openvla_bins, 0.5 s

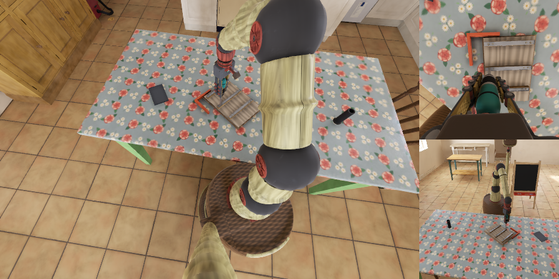R 65 -265 876, 0 40 91, 74 -62 27, 34. Base. Camera 1623, 0 -40 -91

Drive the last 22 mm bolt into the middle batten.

128 129 129 128 128 128 1 128 128 128
